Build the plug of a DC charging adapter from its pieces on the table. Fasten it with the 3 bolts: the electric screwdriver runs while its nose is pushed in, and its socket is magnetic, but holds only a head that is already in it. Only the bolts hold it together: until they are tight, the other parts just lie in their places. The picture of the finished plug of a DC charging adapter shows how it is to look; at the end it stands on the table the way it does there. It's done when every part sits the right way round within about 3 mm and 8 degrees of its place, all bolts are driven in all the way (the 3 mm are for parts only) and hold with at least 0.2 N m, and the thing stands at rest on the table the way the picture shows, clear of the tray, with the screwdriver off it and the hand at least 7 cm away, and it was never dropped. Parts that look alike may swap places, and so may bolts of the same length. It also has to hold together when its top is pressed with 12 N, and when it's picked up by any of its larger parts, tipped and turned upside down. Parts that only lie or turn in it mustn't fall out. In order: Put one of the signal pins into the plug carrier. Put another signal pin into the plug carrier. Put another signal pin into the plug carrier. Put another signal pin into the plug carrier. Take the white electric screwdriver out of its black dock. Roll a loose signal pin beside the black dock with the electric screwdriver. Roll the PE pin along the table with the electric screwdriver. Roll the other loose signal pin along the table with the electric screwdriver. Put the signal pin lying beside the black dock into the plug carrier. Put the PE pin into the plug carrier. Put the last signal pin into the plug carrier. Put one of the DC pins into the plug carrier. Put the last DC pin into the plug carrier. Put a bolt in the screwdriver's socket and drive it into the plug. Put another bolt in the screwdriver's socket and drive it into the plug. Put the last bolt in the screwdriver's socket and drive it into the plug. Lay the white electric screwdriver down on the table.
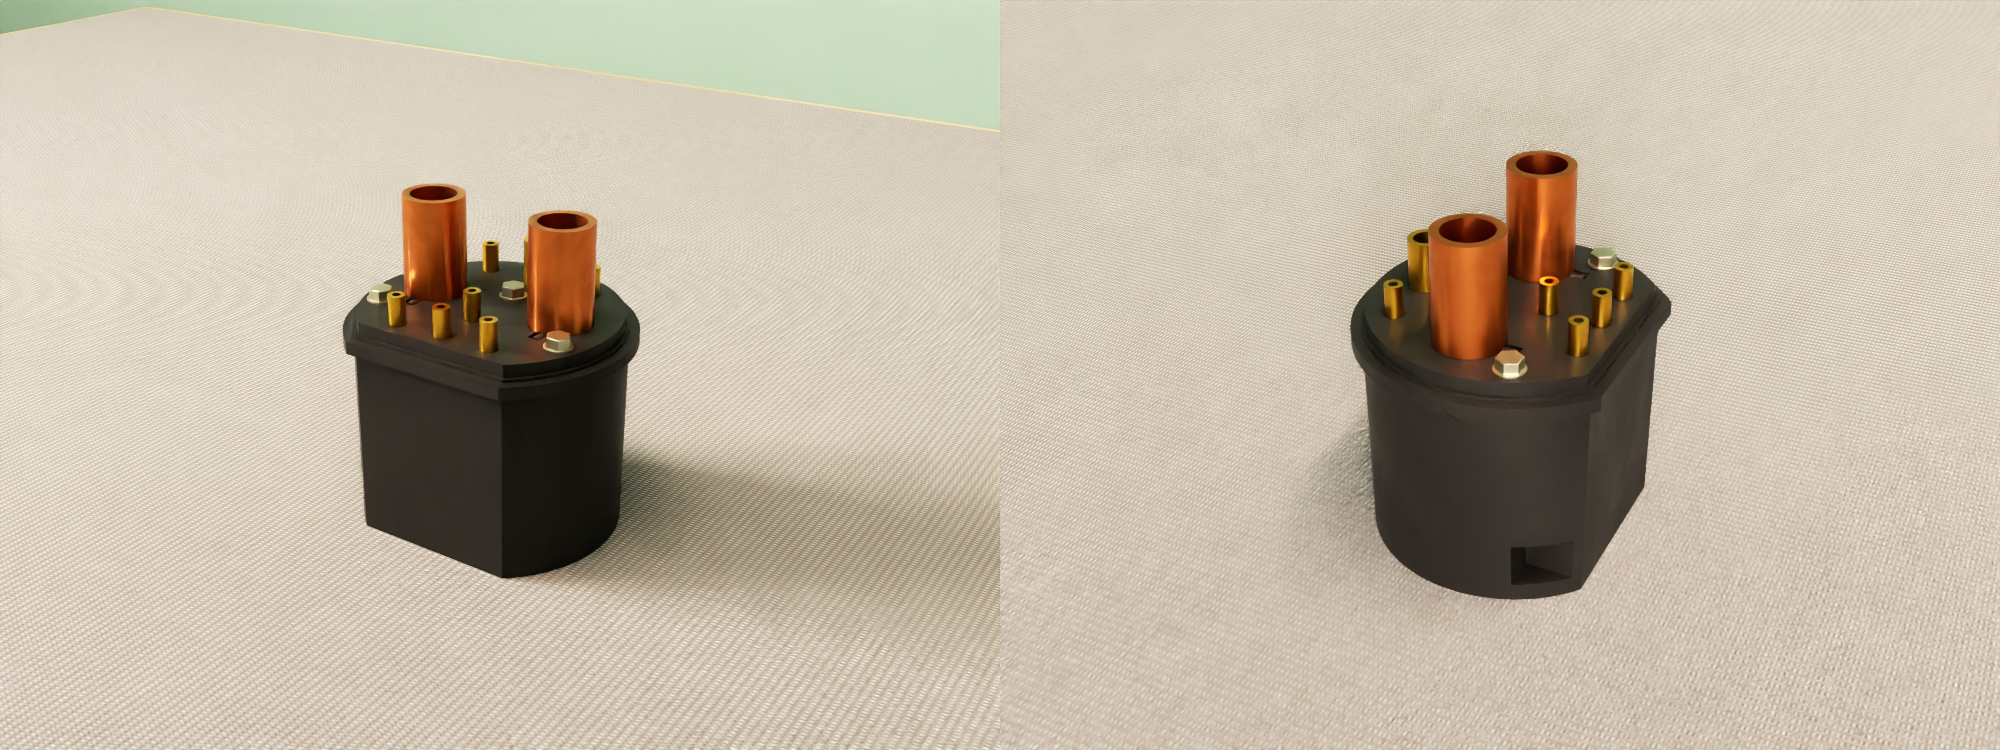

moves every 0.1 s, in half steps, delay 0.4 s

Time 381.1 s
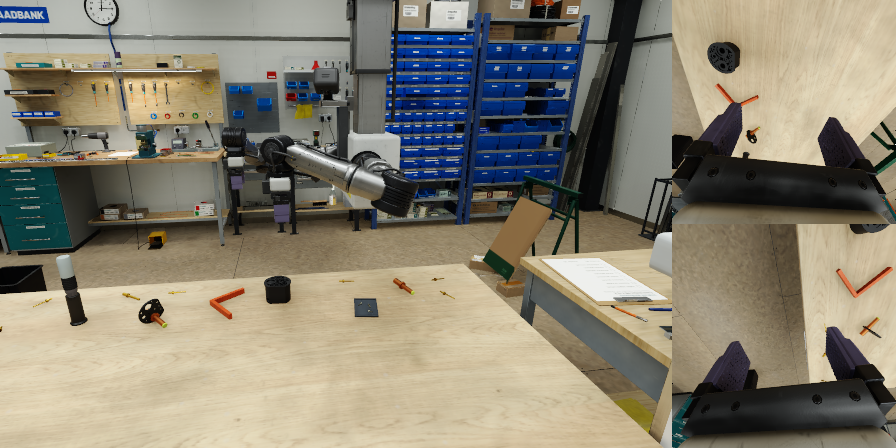C519 R401582617500600498514498401094e417569690 L457579510500600498515498401094e533559492

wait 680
R500492500 L500492500
R500478500e500478500 L500478500e500478500
R500464500e500462500 L500464500e500466500
R499452498e501450502 L500452500e499456498
R500446500e500444500 L500446500e500446500
R500438500e500438500 L500440500e500438500
R500438500e500438500 L500440500e499440498
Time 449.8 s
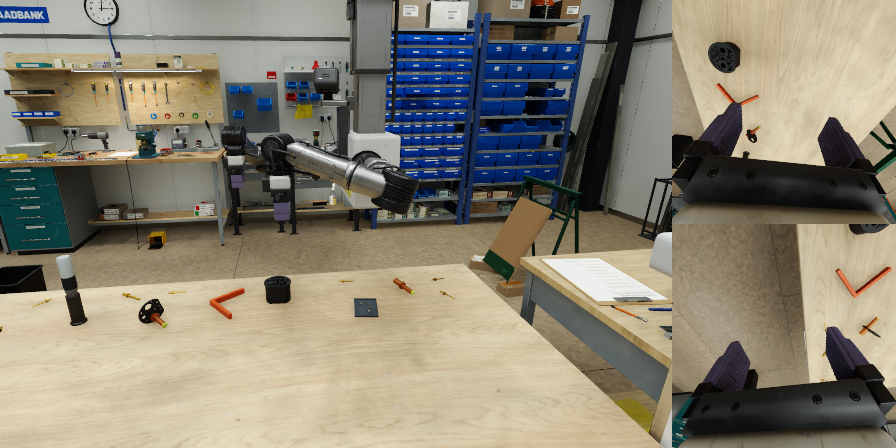C519 R401580617500600498514498401094e417567690 L457576510500600498515498401094e533557492

R500444500e500444500 L499444498
R500454500 L500452500
R500466500e500466500 L500464500e499466498
R500480500 L500480500
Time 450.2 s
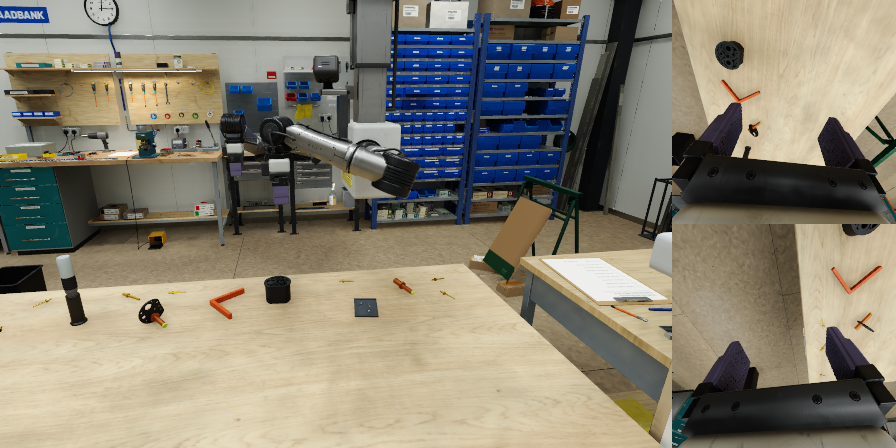C519 R401568617499600498514498401094e417555690 L457565510500600498515498401094e533545492

hold
hold
hold
hold
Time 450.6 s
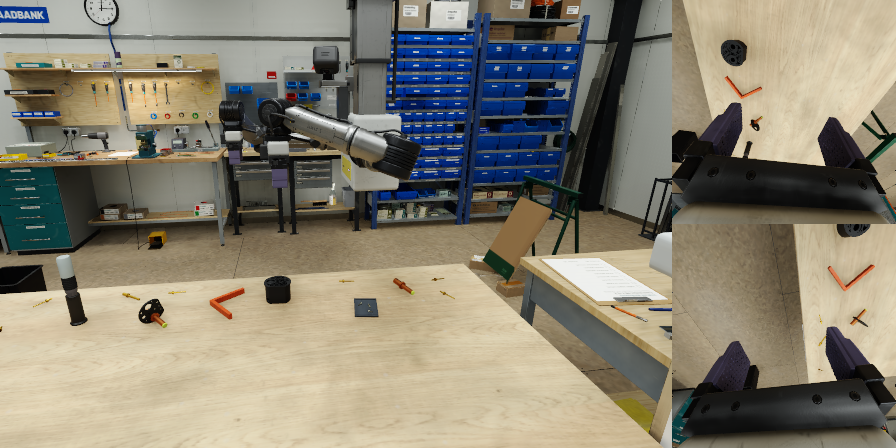C519 R401558617500600498514498401094e417545690 L457554510500600498515498401094e533535493

hold
hold
B500499501
B500495505
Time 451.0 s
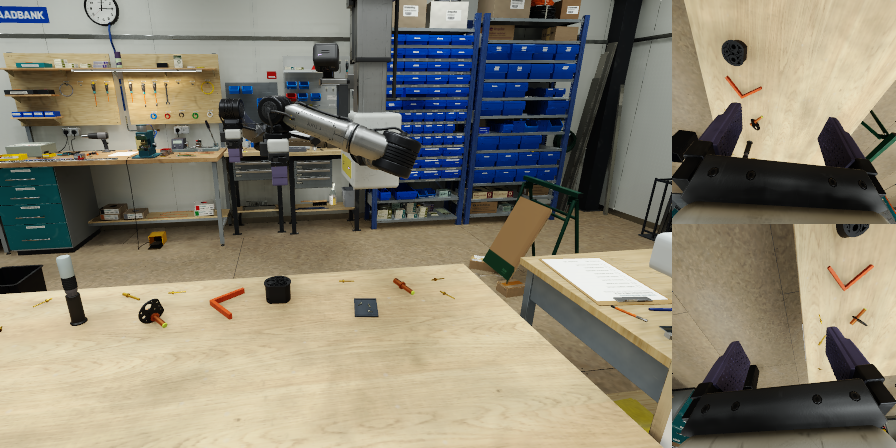C519 R401557617500600498514498401094e417544690 L457554510500600498515498401094e533534493

B500486514
B500476524
B499467533
B498459541
B497451548
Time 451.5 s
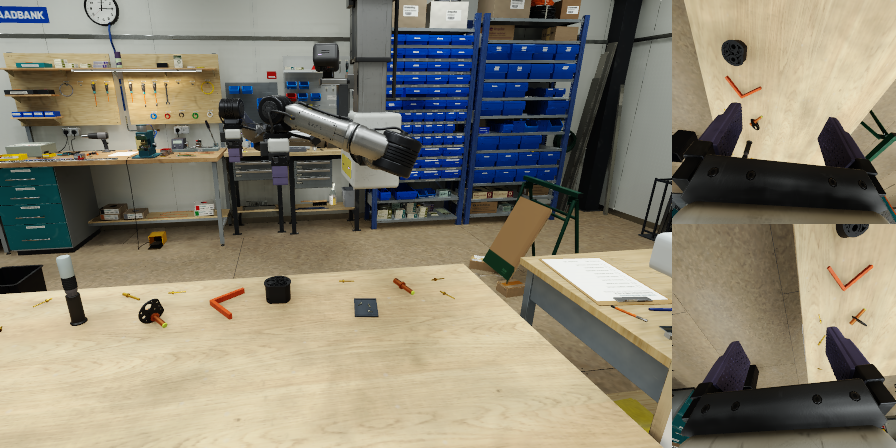C519 R401557617500600498514498401094e416544690 L458553510500600498516498401094e534534493

B494444554
B491439559
L502502503 B488436563
B484434565
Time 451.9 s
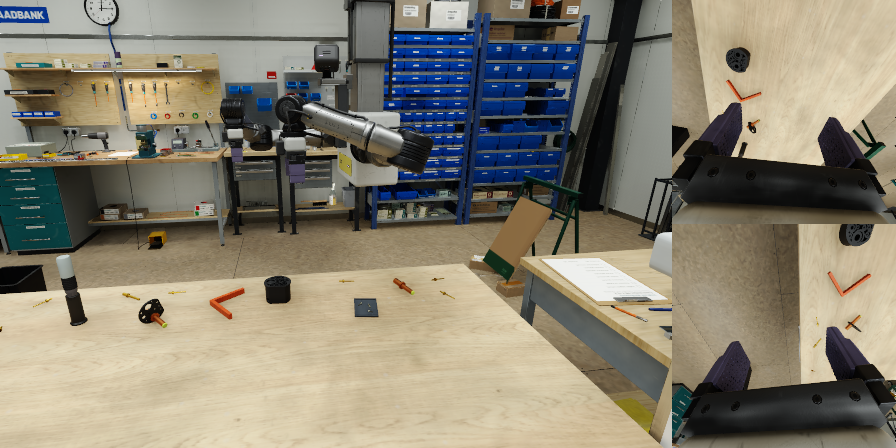C519 R403557618500600498524498403094e411544693 L469553517500600498525498403094e546534508

B481434566
B478436566
B476439563
R502500499 B474444560
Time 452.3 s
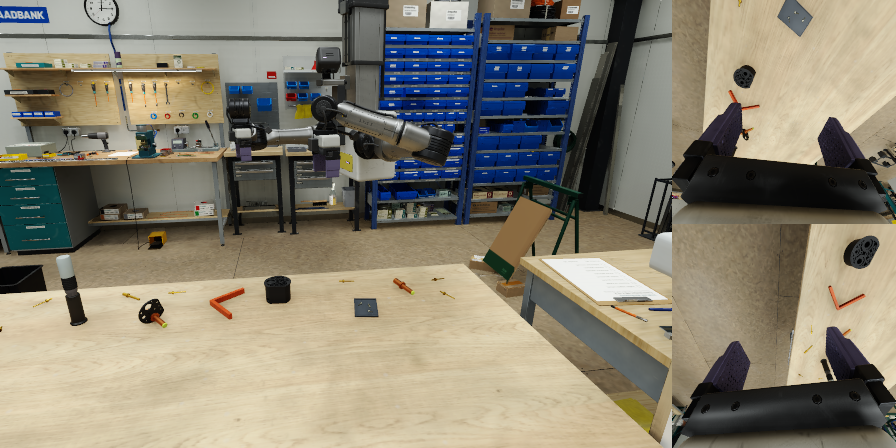C519 R408557623500600498540498408094e404544698 L491554535500600498541498409094e569535539

B474450555
B475456550
B477464542
B481472534
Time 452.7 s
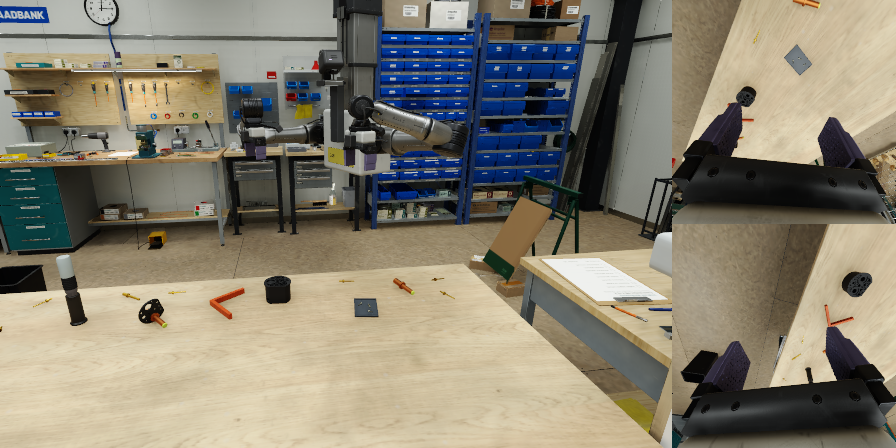C519 R418557631500600498557498418094e399544703 L517554561501600498558498419094e592535580

B485480526
B490487517
hold
hold
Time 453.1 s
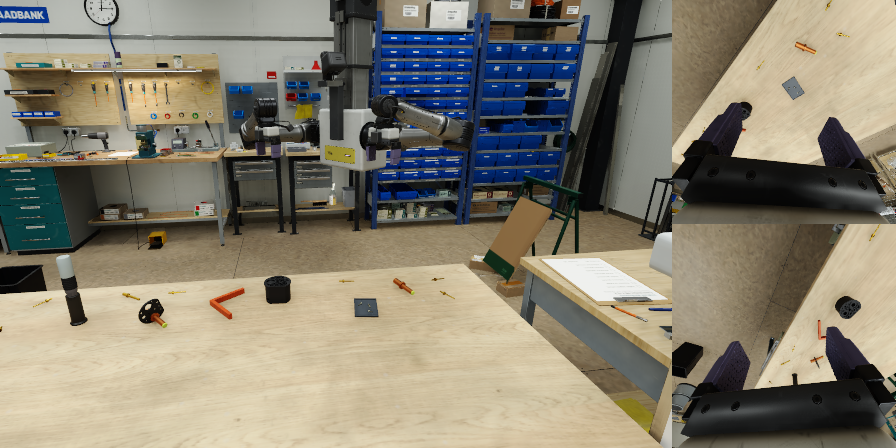C519 R429557640501600499569499428094e399544708 L537554585501600498570498429094e609535615

hold
hold
hold
hold
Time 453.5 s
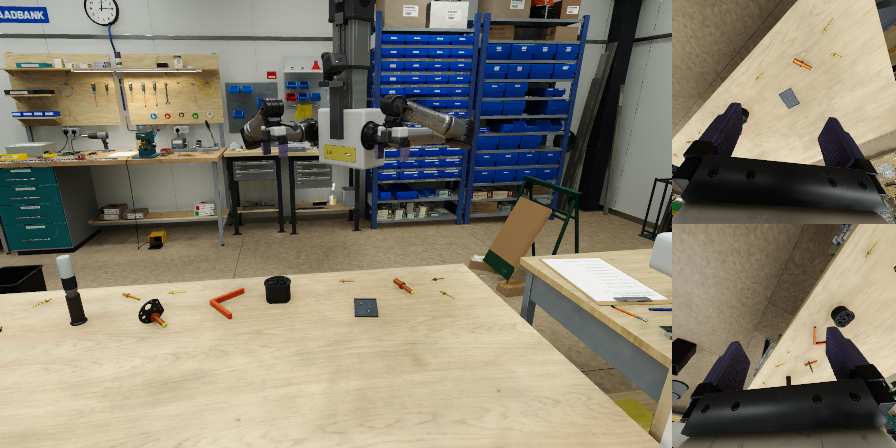C519 R433557643501600499573499432094e400544709 L544554594501600498574498433094e614535628

hold
hold
hold
hold
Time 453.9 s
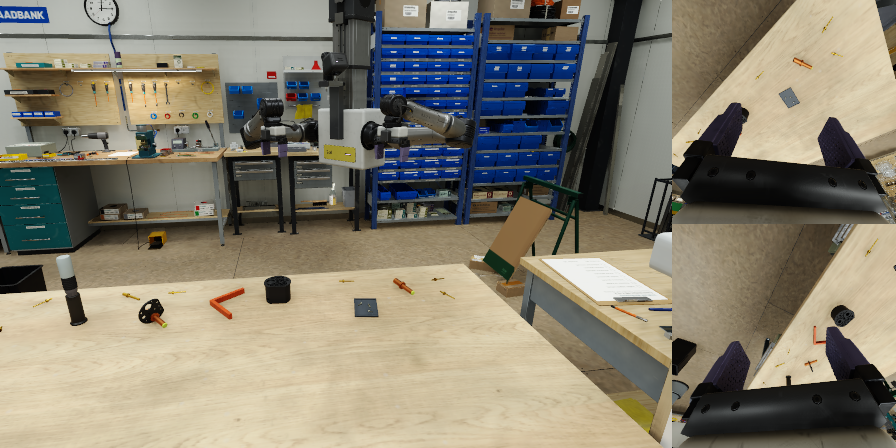C519 R433557642501600498573498431094e400544709 L544554594501600498574498432094e614534627

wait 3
L501504497500496500500
L502510492499492503500
L504518486499488503500
L505526481498482505500
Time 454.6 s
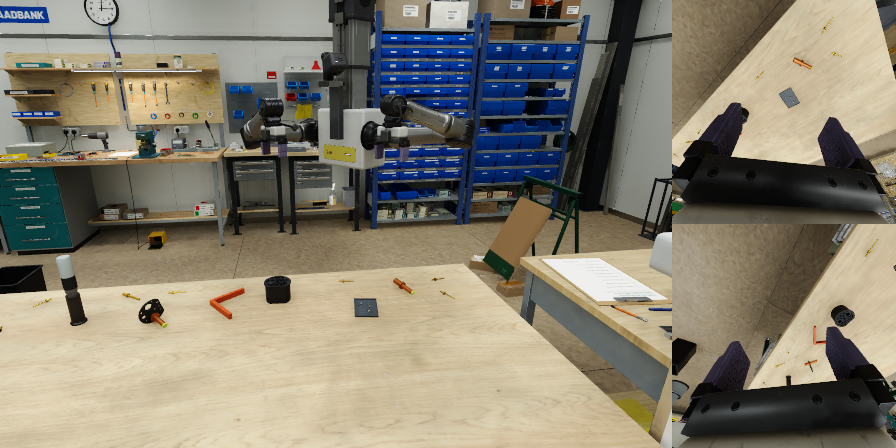C519 R433557642501600498573498431094e400544709 L544554594501600498574498433094e614534628

L505534476498476505500
L506544474499470507500
L506552469499464507500
L503560469499460507500e489580497
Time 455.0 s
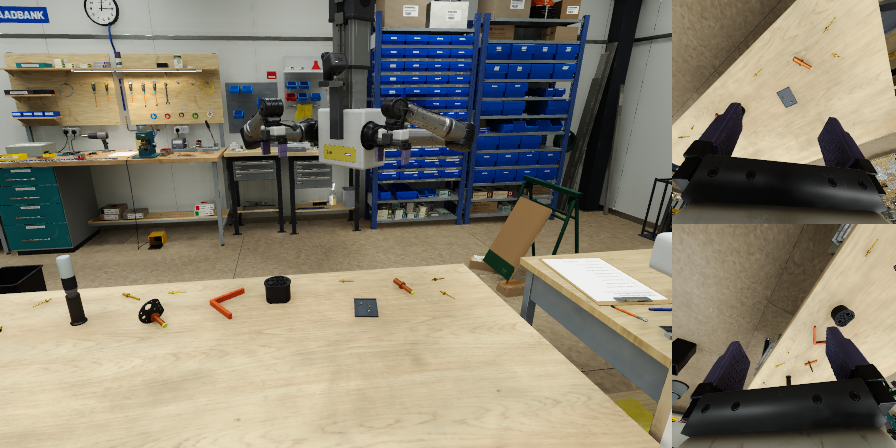C519 R433557642501600498573498431094e400544709 L545556591500600498578499438094e614537627

L499568469499458507500e483590498
L494578469502454508500e476596502
L489584472504450507500e471596505
L482590476507450508500e463602507
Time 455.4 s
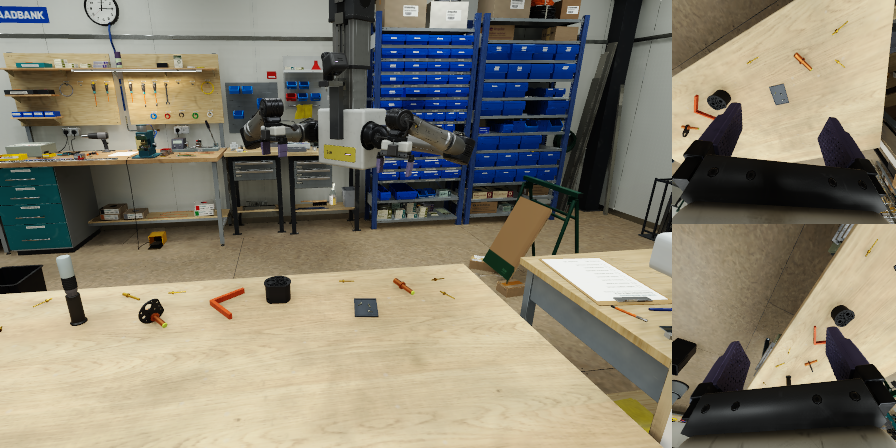C519 R433557642501600498573498431094e400544709 L546566585495600497591503459094e614550627

L476596481507448508500e454604512
L469600485507444505500e447602516
L460606490509440504500e438600516
L450612493513432502500e428596519
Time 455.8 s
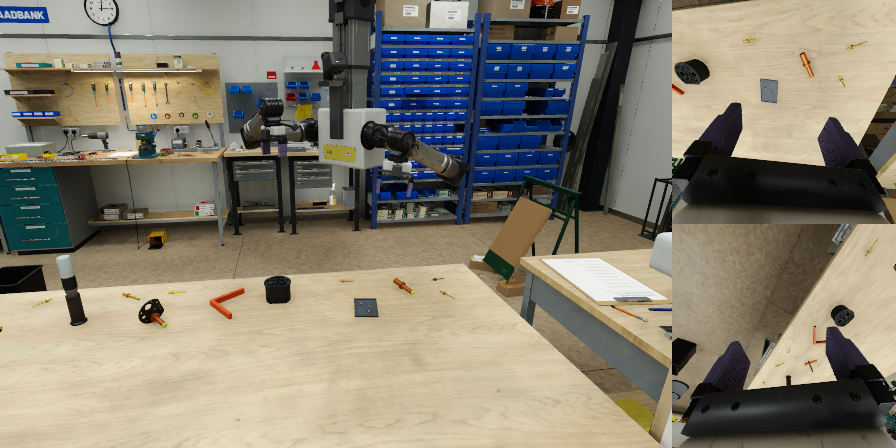C519 R433557642501600498573498431094e400544709 L545584579490599497599509493094e609570627

L442612495513424499500
L438610500511422496500e424574524
L438604505510426494500
L437596510510430494500
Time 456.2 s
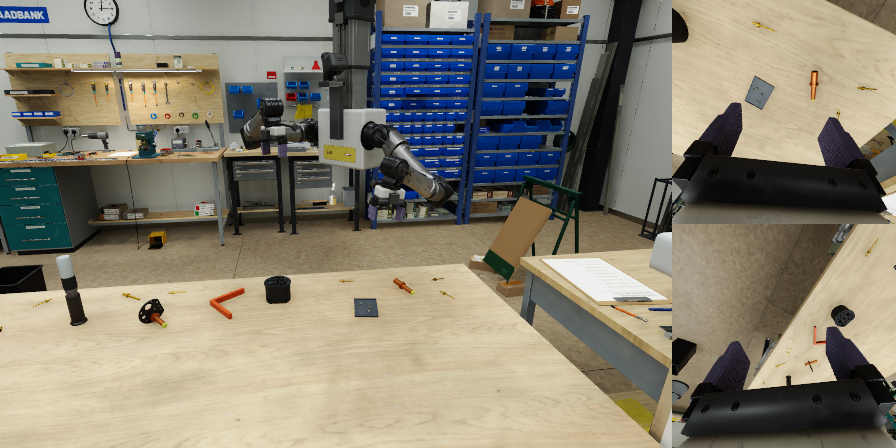C519 R433557642501600498573498431094e400544709 L537606576487599499592512537094e597592630

L437586515508434493500
L436576517505438493500
L437570522504444491500e440534520
L438560523502452492500
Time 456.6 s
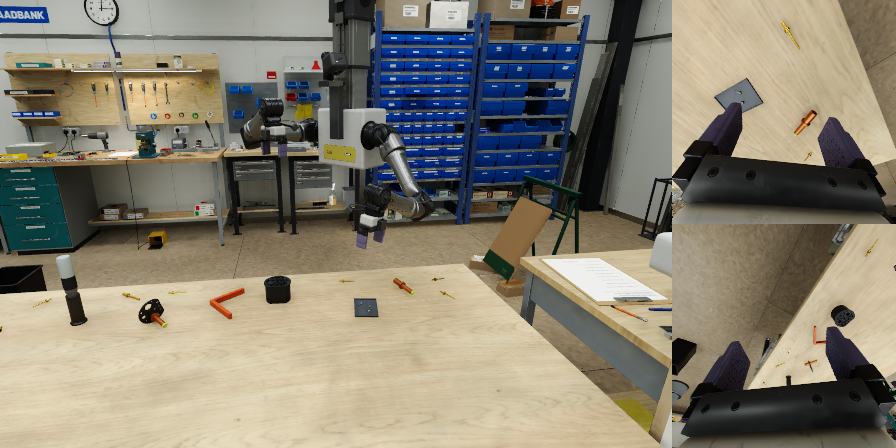C519 R433557642501600498573498431094e400544709 L524629577490599502558504581094e581609635

L444550522501458493500
L448542522502462495500
L454536521500468496500e461514517
L462528519499474494500
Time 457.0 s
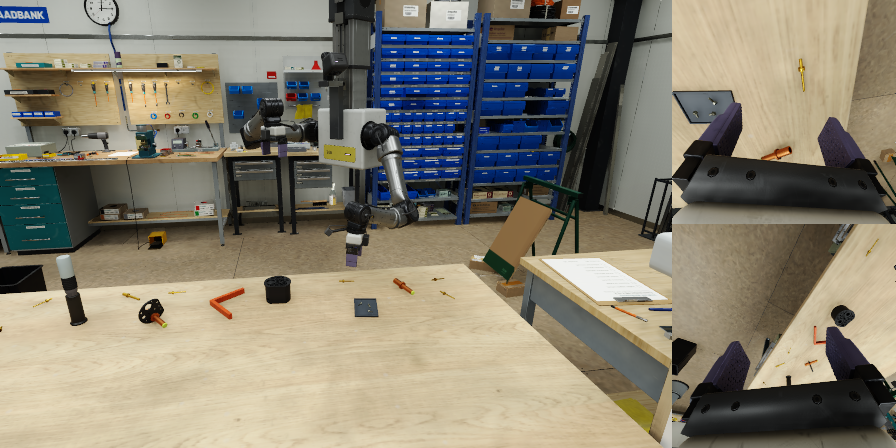C519 R433557642501600498573498431094e400544709 L510646582495600503517498598094e566618640

L472520516498480497500
L479512512499488498500
L490508506499494498500
L496502500
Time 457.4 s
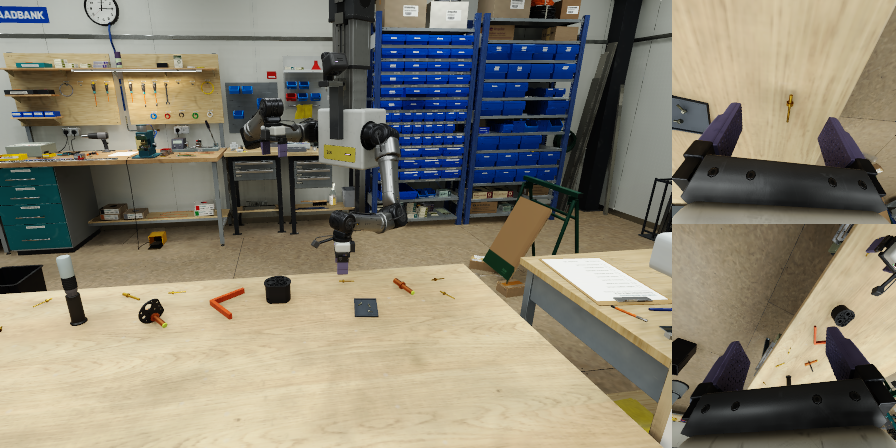C519 R433557642501600498573498431094e400544709 L499654587498600503490497599094e555623645

hold
hold
hold
hold
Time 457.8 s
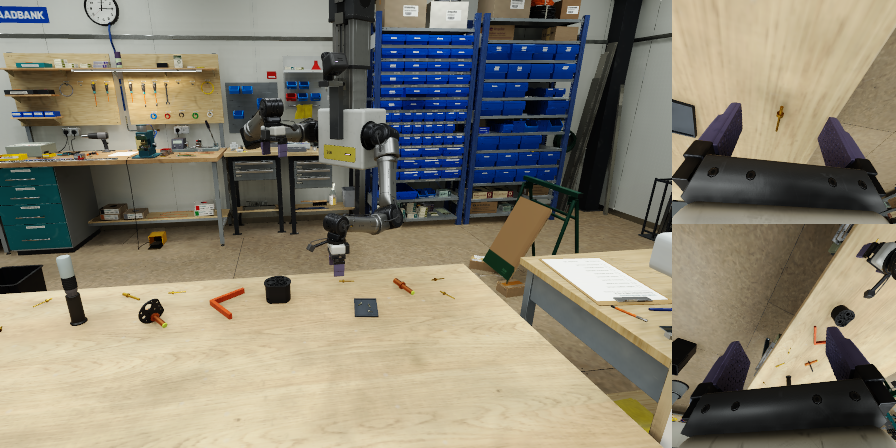C519 R433557642501600498573498431094e400544709 L496657589500600502482498598094e551624647

hold
L500500500500500500460
L500500500501500502460
L501500502501500502460
L501502502500500500460
L500502500500500500460
L500500500500500500467
hold
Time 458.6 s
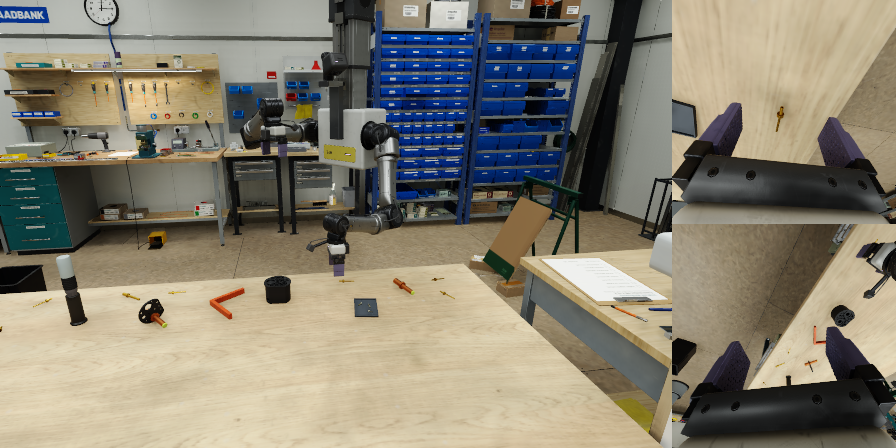C519 R433557642501600498573498431094e400544709 L496657589500600502482498598090e551624647

hold
hold
hold
hold
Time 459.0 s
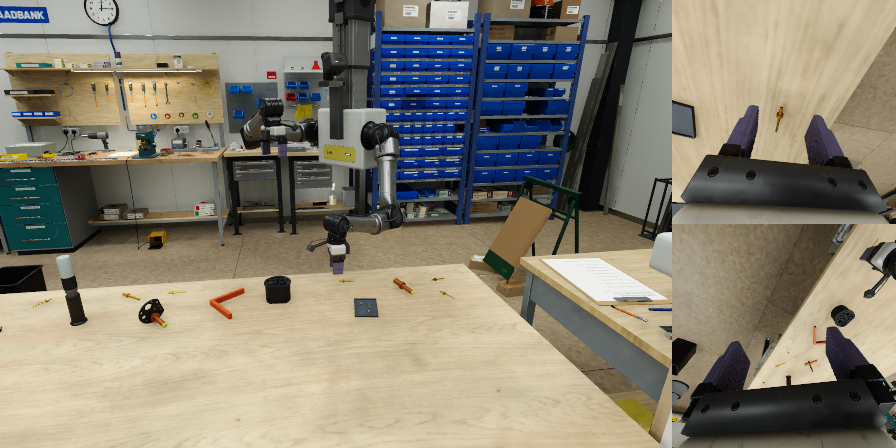C519 R433557642501600498573498431094e400544709 L496657589499600502482498598054e551624647

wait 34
L500502500500500500484
L500510500
L502522499
L506536499
L507546501
L505542502e506502503
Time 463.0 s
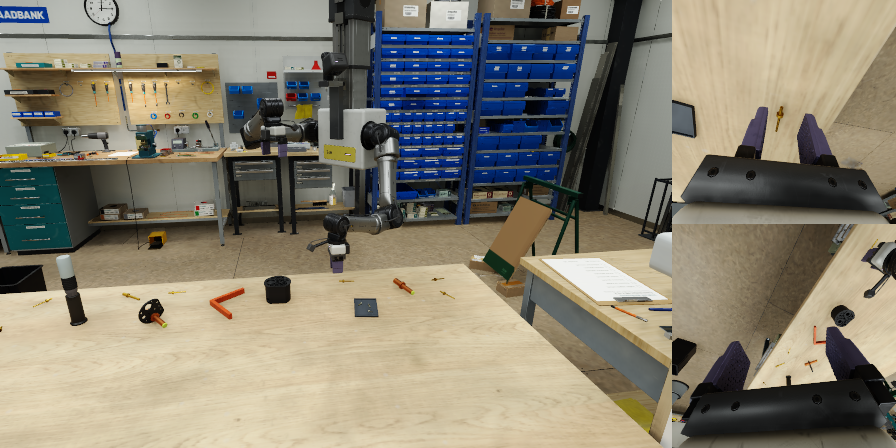C519 R433557642501600498573498431094e400544709 L496657589499600502482498598039e551624647

L503530501
L502514499
hold
hold
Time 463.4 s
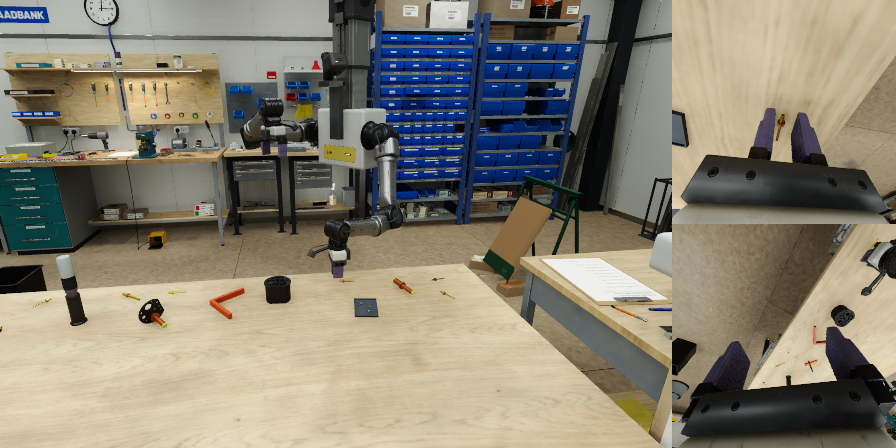C519 R433557642501600498573498431094e400544709 L497664588500600502482498598023e551625648

hold
hold
hold
hold
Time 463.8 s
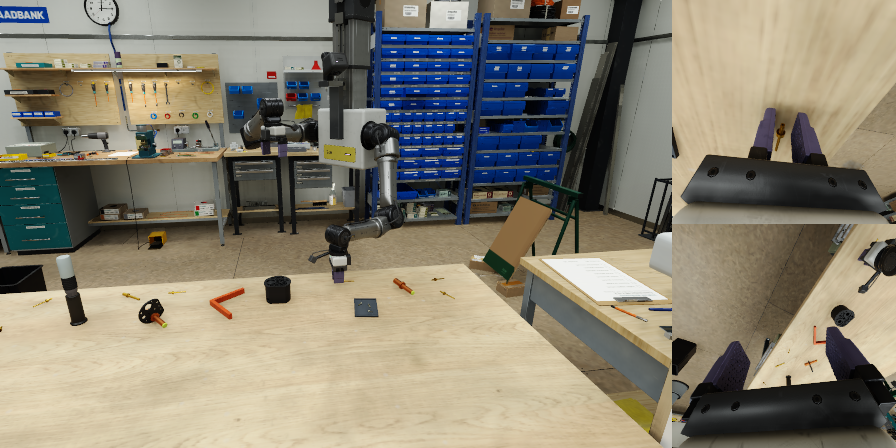C519 R433557642501600498573498431094e400544709 L497668589500600502482498598023e552625649

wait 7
L499504498
L499506498
L497508499
L497508499
L497508499
hold
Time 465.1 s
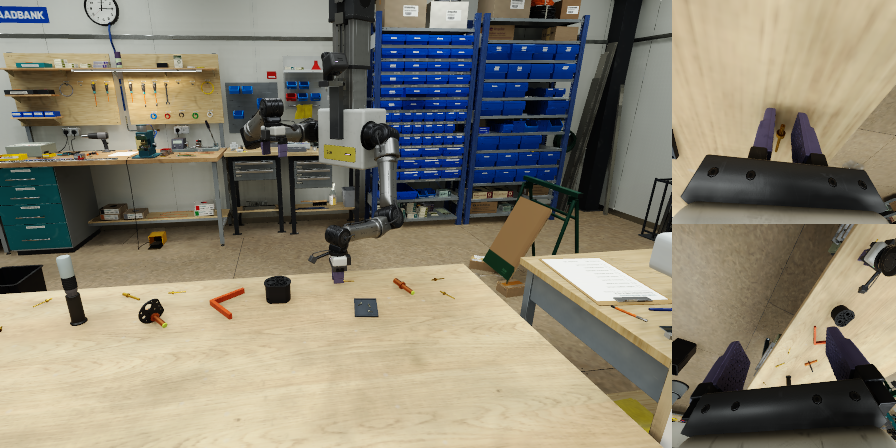C519 R433557642501600498573498431094e400544709 L497669588499600502482498598023e552625649

hold
L500500500500500500477
hold
hold
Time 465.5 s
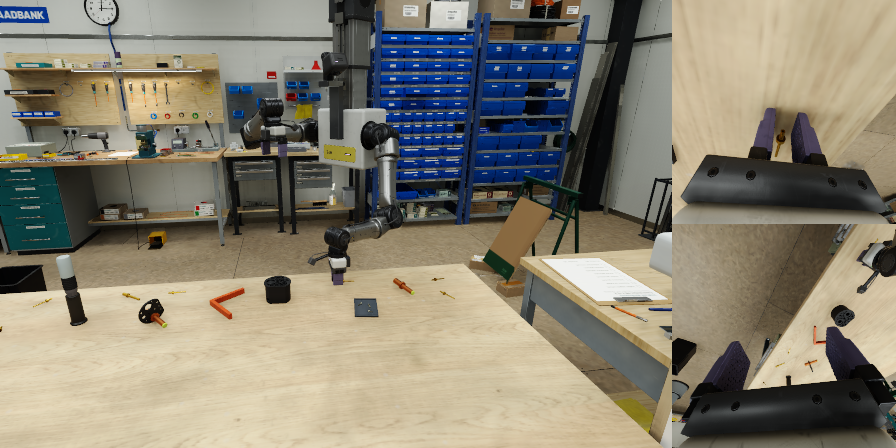C519 R433557642501600498573498431094e400544709 L496670588499600502482498598023e551625649

hold
hold
hold
hold
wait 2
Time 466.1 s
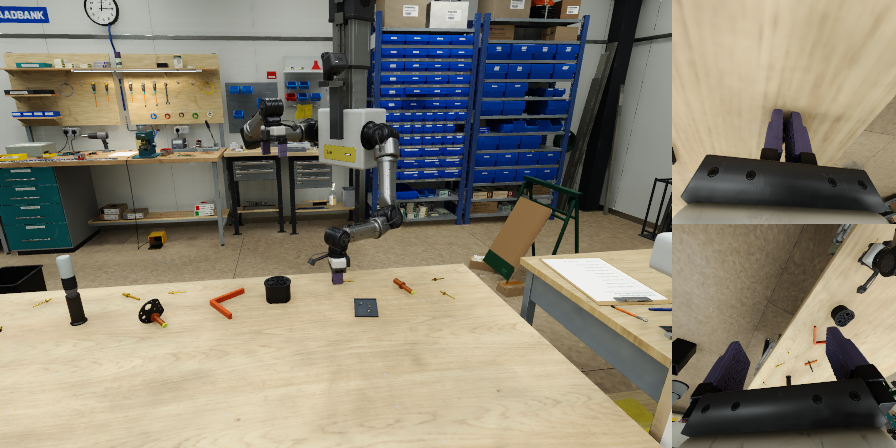C519 R433557642501600498573498431094e400544709 L496670588499600502482498598005e551625649

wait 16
L500494500
L500484500
L499466498
L496442500500498504500
L486432499498494513500
L474438494495490524500
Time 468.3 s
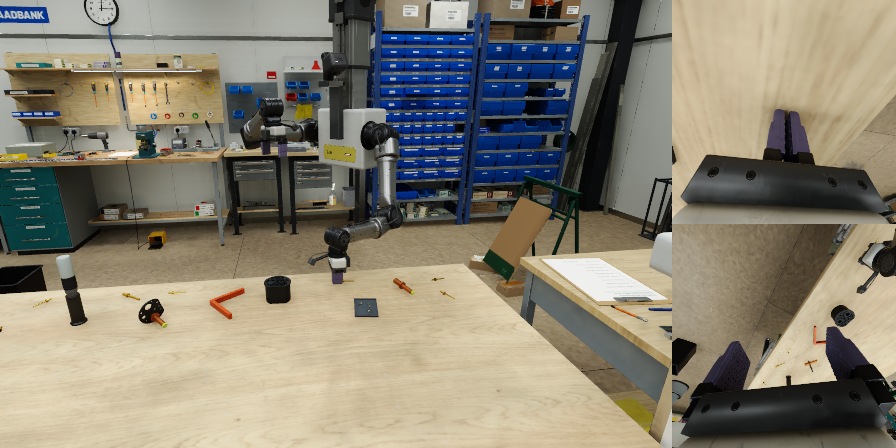C519 R433557642501600498573498431094e400544709 L496670588499600502482498598004e551625649

L463448491494488531500
L460452490491488533500
L460454490489486534500e492508514
L460456490489486534500
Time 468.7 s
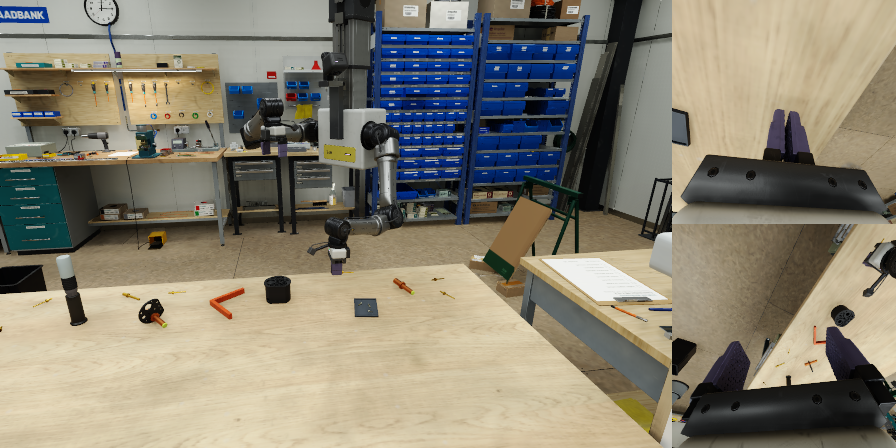C519 R433557642501600498573498431094e400544709 L495659588495600501480498598004e551625648

L460458490489486534500
L460460490488486532500
L462464489488486532500
L465466490485486531500
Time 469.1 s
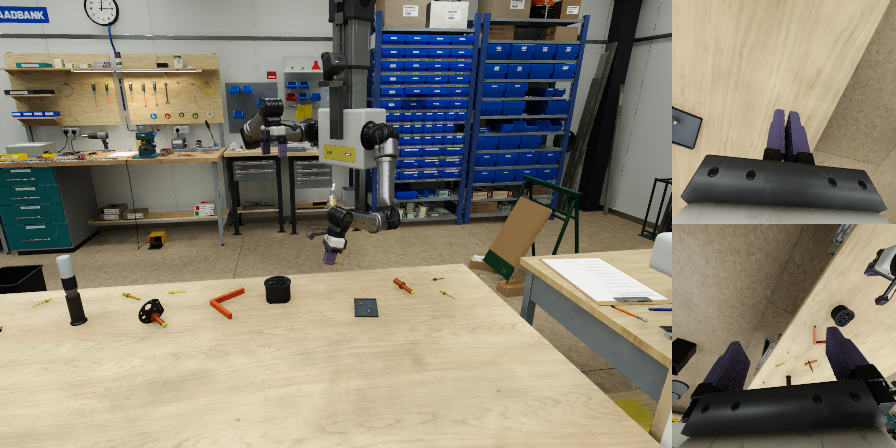C519 R433557642501600498573498431094e400544709 L487648586472596494471498596004e549627651

L463470491485488531500
L463474491485488531500
L463478491483486530500
L465482490483486530500
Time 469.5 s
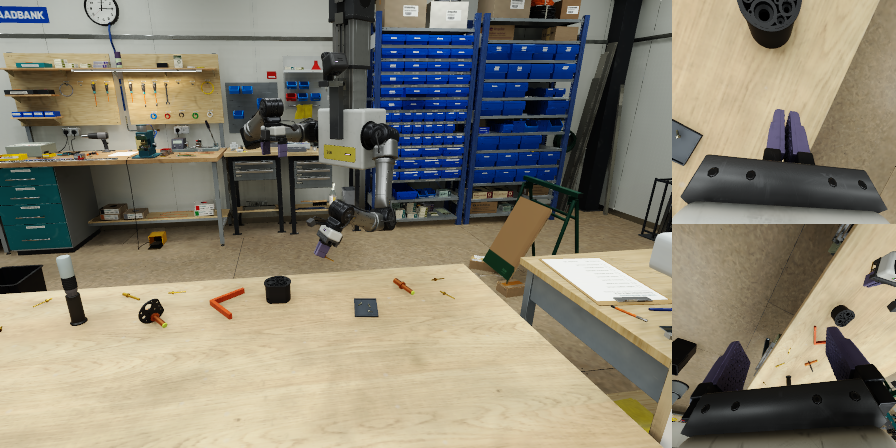C519 R433557642501600498573498431094e400544709 L478640584451585482462497592004e545629655

L466484492483486530500e483510535
L466488492482486529500
L466492492480486530500
L466498492480486530500
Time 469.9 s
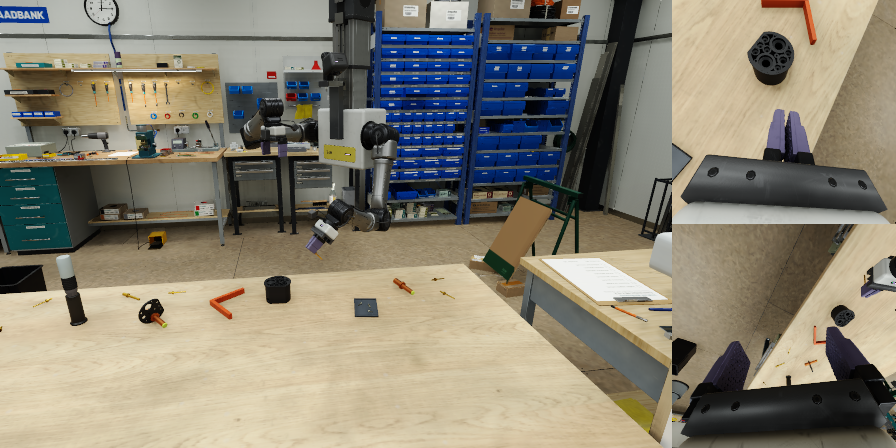C519 R433557642501600498573498431094e400544709 L470634582435569468453498588004e540631662

L467500491479486528500
L467498491478486526500
L468496493478486526500
L469498494478486526500
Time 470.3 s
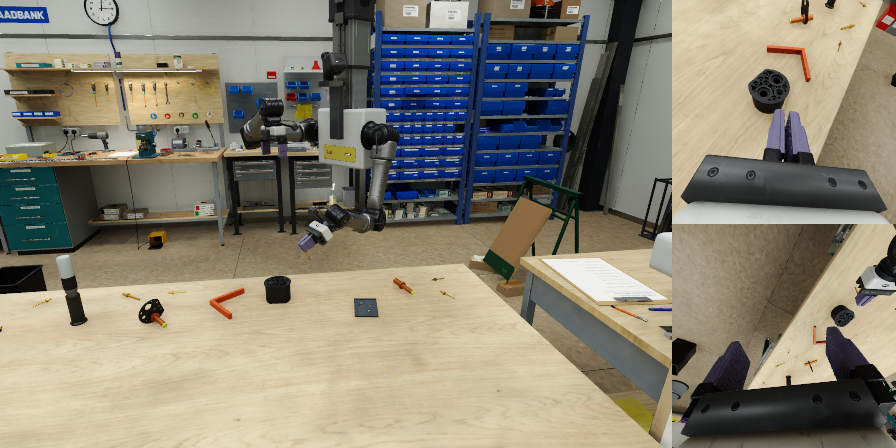C519 R433557642501600498573498431094e400544709 L463631580426548453445498584004e536633670

L474500494480488522500
L481500495485492515500
L489500497491496509500
hold
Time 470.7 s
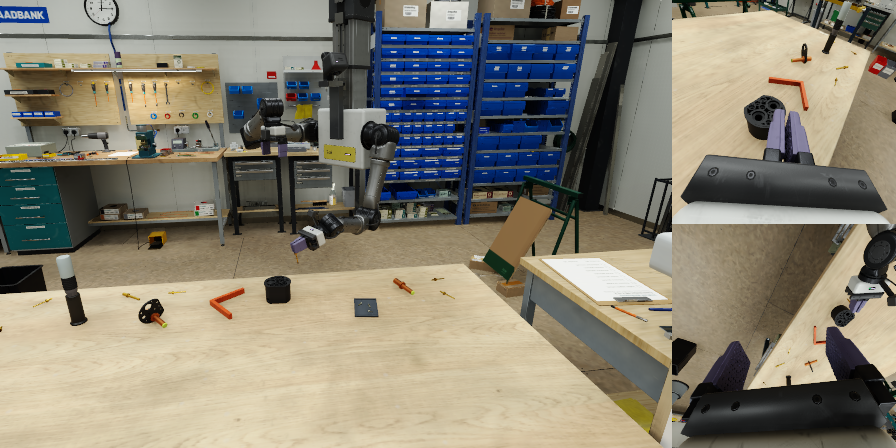C519 R433557642501600498573498431094e400544709 L455631578424524439437499578004e531634676

L500500500
hold
hold
hold
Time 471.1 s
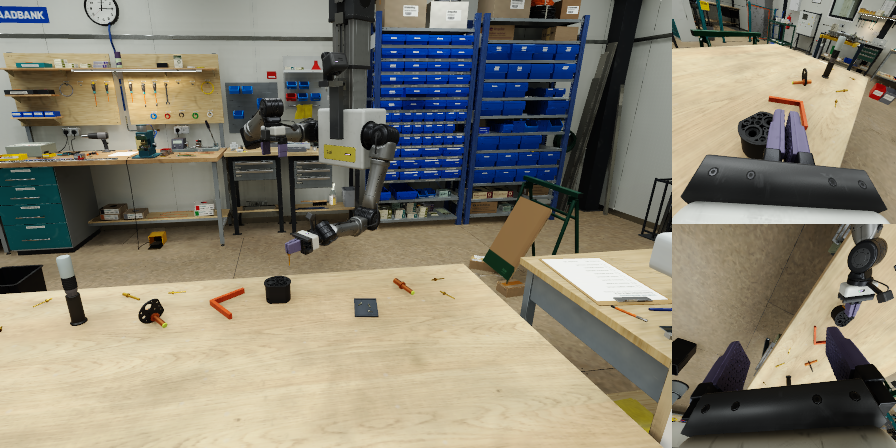C519 R433557642501600498573498431094e400544709 L451631578427507433432499574004e531634676

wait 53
L495502496
L487504489
L475506475
L465510462
L457512455502498499500
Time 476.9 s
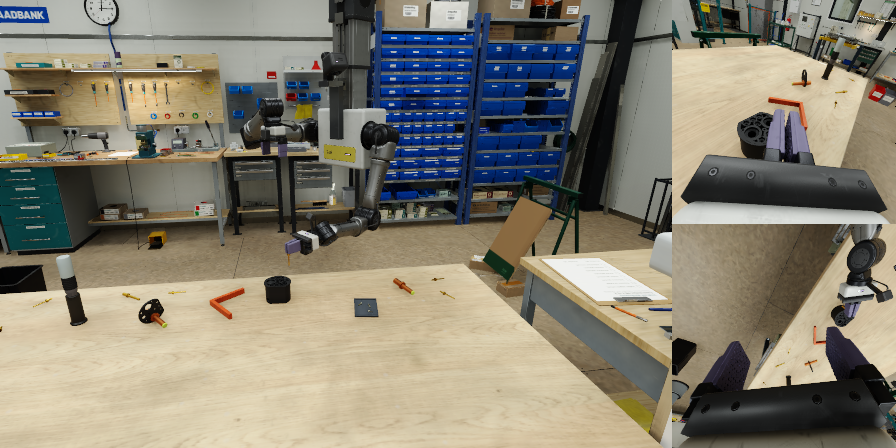C519 R433557642501600498573498431094e400544709 L451631578426507433432499574004e531634675

L455514456
L461516467
L476516477
L488516486
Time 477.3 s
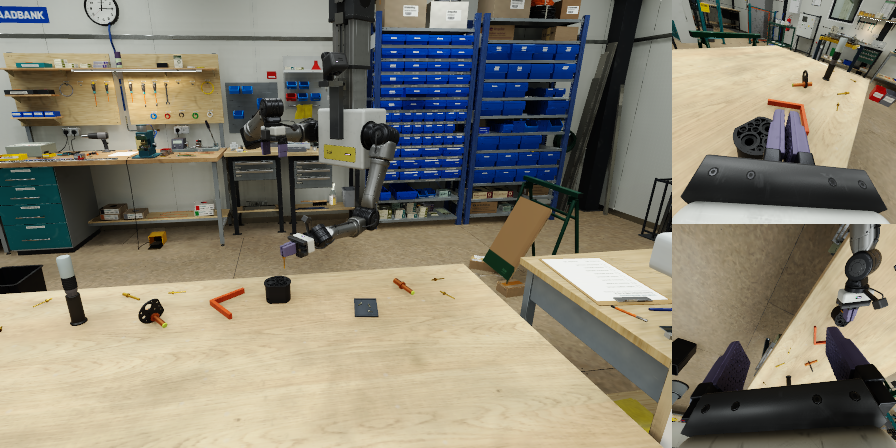C519 R433557642501600498573498431094e400544709 L446633573426506433432499574004e528631669

L495516496
L500512500
hold
L500502500
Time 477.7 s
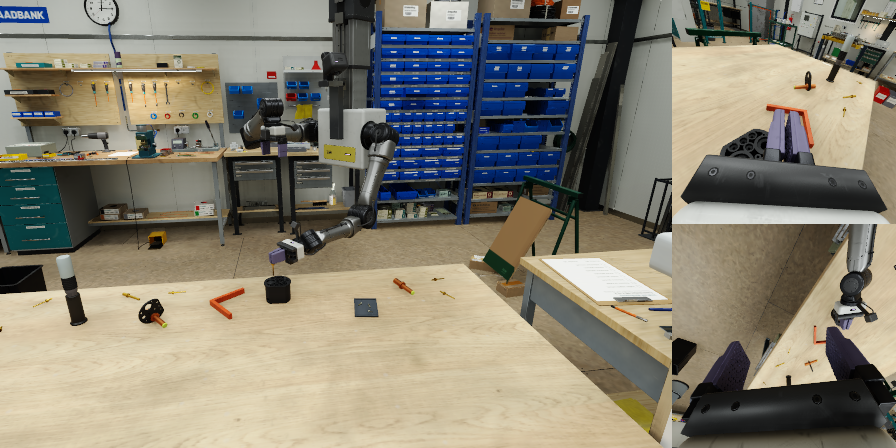C519 R433557642501600498573498431094e400544709 L438636565427507432432498573004e524626658

hold
hold
hold
hold
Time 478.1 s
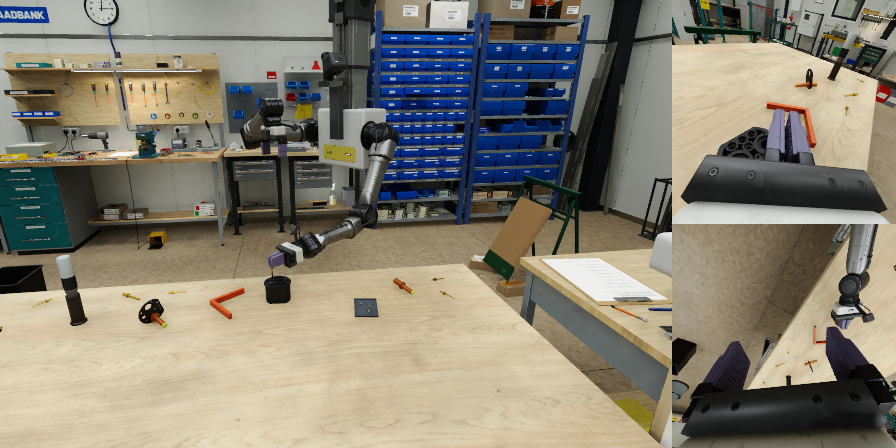C519 R433557642501600498573498431094e400544709 L437638564427507432432498573004e525625656

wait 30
L502500499
hold
hold
hold
hold
hold
hold
L500502500
L500504500
L500506500
L500508500
L500510500
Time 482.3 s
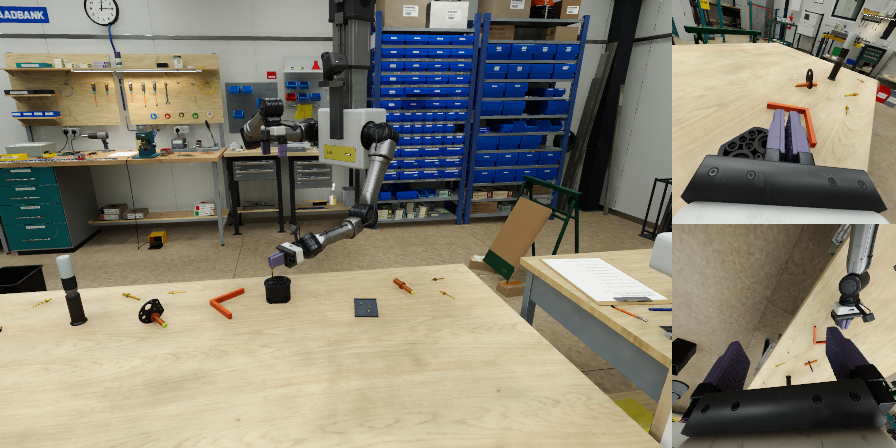C519 R433557642501600498573498431094e400544709 L437638564427507432432498573004e525625656

L499510498
L499510498
L500510500
L501510502
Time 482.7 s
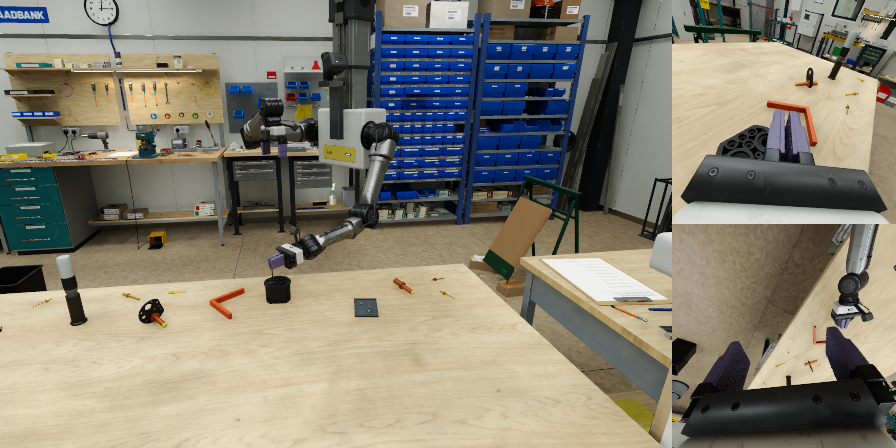C519 R433557642501600498573498431094e400544709 L437640564427507432432498573004e526625655

L500510500
L498510501
L500510500
L498512501
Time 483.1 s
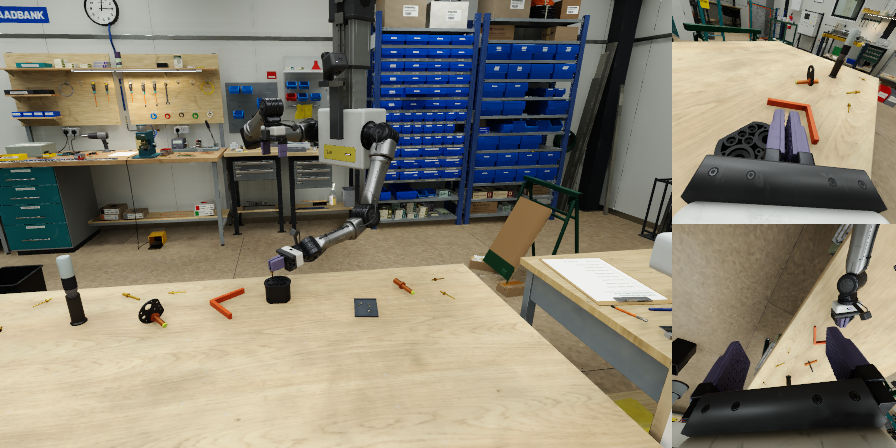C519 R433557642501600498573498431094e400544709 L437642564427507432432498573004e527624653

L500510500
L501510502
L500512500
L500512500
